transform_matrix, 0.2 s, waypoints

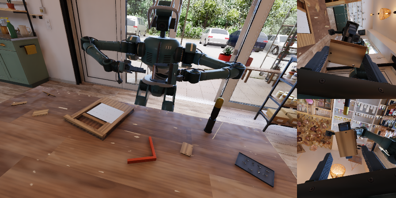R 387 -46 309, 0 100 0, -91 0 -42, 66. L 386 28 309, 0 -100 -6, -36 -5 93, 76. Base. Camera 1106 129 563, -85 -15 -51, -22 97 8
right matrix: 0.417 -0.909 -0.004 0.387 0.002 -0.003 1.000 -0.046 -0.909 -0.417 0.000 0.309; gripper: 0.066
left matrix: 0.935 -0.355 -0.002 0.386 -0.022 -0.052 -0.998 0.028 0.355 0.933 -0.056 0.309; gripper: 0.076
base: 0.000 0.000 0.000

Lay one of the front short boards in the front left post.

right matrix: 0.419 -0.908 -0.003 0.387 0.001 -0.003 1.000 -0.046 -0.908 -0.419 0.000 0.309; gripper: 0.065
left matrix: 0.909 -0.416 0.010 0.385 0.009 -0.004 -1.000 0.011 0.416 0.909 0.000 0.309; gripper: 0.070
